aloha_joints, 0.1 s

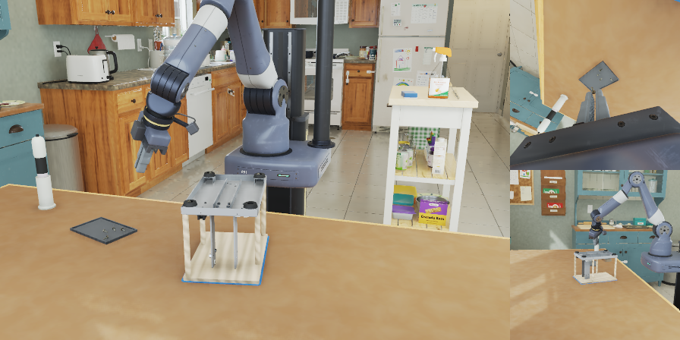R joints 13 37 93 -33 54 -128, 468 -194 181, -8 -45 -89, 68 63 -38, 6. Torso joints 512. Base. Camera 1422 395 484, -92 -29 -28, -30 95 0
[0.222, 0.641, 1.617, -0.585, 0.946, -2.235, 0.06, 0.512, 0.000, 0.000, 0.000]

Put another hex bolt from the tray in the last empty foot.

[0.046, 0.614, 1.649, -0.724, 1.056, -2.004, 0.00, 0.512, 0.000, 0.000, 0.000]
